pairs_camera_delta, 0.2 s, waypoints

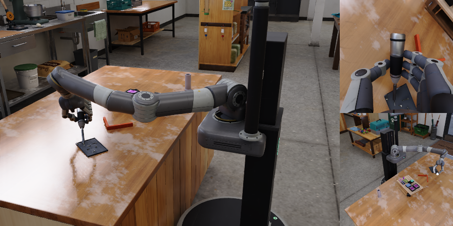R -432 19 1663, 10 59 80, 97 -25 6, 28, tips 0 -27 176, 30 24 178, 0 24 178, -30 24 177. Base. Camera 751, -2 -92 -39

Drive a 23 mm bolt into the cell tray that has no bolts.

position x=+2 y=+3 z=-9 rotation rx=+0.1 ry=+0.1 rz=+0.0 grip=-15 thumb thumb_x=+0 thumb_y=+25 thumb_z=-9 index index_x=+0 index_y=-15 index_z=-5 middle middle_x=+0 middle_y=-14 middle_z=-5 ring ring_x=+0 ring_y=-15 ring_z=-5 | base forward=+0 left=+0 turn_left=+0.0
